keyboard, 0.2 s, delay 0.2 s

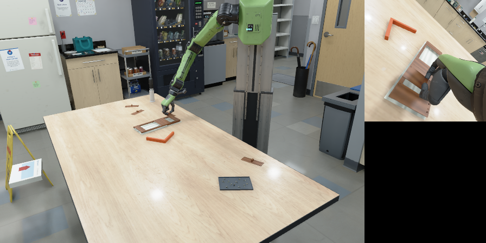R -123 720 1808, 2 100 7, -80 6 -60, 4, tips 18 34 106, 18 60 108, 6 45 63, -10 43 56. Base. Camera 778, -2 40 92, 100 4 0

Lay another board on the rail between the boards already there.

> w1 x4
